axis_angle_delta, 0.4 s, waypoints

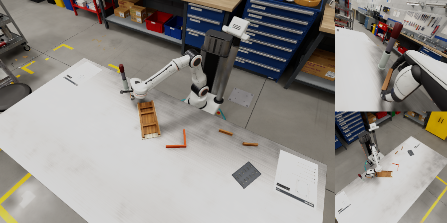R 418 -419 811, -6 -36 -93, -77 -57 27, 59, tips 22 11 177, 21 118 178, 9 63 89, -14 61 79, -32 60 72. Base. Camera 1155 350 1847, -53 -32 -78, -52 86 0

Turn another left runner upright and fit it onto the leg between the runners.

position: 0.1 -0.1 0.4; rotation: 0.43 0.68 0.59 16.9; gripper: 4.3; thumb: -0.1 1.7 -0.1; index: 0.1 -1.7 -0.1; middle: 0.0 0.0 0.0; ring: 0.0 0.0 0.0; little: 0.0 0.0 0.0
base: 0.0 0.0 0.0
